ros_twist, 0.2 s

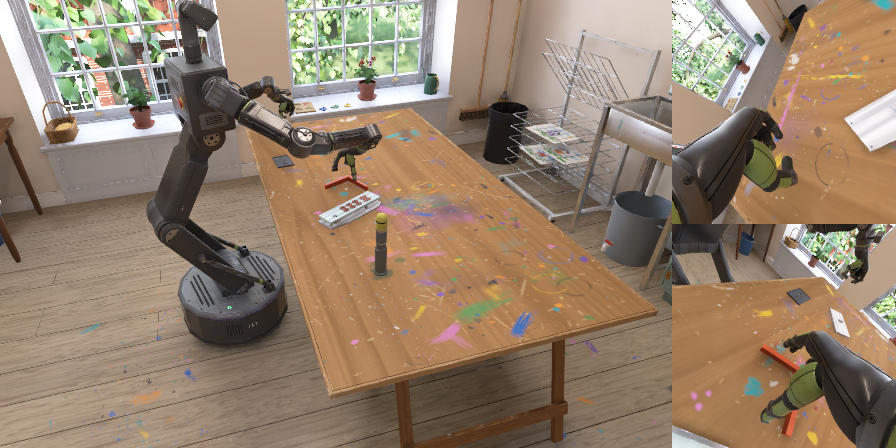R 464 -331 82, -16 -1 -99, -21 98 2, 96, tips 15 -12 123, 24 106 124, 6 106 125, -10 40 66, -21 39 59. L 500 280 123, 0 0 -100, -89 -46 0, 17, tips 17 -24 106, 17 -69 107, 7 -44 74, -10 -40 66, -21 -39 60. Base. Camera -428 -1840 980, 41 73 -55, 86 -51 -3

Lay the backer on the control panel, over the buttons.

right_twist: {linear: {x: 0.002, y: 0.005, z: 0.001}, angular: {x: 0.00, y: 0.00, z: 0.00}}
right_gripper: {position: 0.096}
right_thumb: {thumb_x: 0.000, thumb_y: 0.000, thumb_z: 0.000}
right_index: {index_x: 0.000, index_y: 0.000, index_z: 0.000}
right_middle: {middle_x: 0.000, middle_y: 0.000, middle_z: 0.000}
right_ring: {ring_x: 0.000, ring_y: 0.000, ring_z: 0.000}
right_little: {little_x: 0.000, little_y: 0.000, little_z: 0.000}
left_twist: {linear: {x: 0.001, y: 0.004, z: -0.002}, angular: {x: 0.00, y: 0.00, z: 0.00}}
left_gripper: {position: 0.017}
left_thumb: {thumb_x: 0.000, thumb_y: 0.000, thumb_z: 0.000}
left_index: {index_x: 0.000, index_y: 0.000, index_z: 0.000}
left_middle: {middle_x: 0.000, middle_y: 0.000, middle_z: 0.000}
left_ring: {ring_x: 0.000, ring_y: 0.000, ring_z: 0.000}
left_little: {little_x: 0.000, little_y: 0.000, little_z: 0.000}
cmd_vel: {linear: {x: -0.005, y: 0.231}, angular: {z: -0.01}}
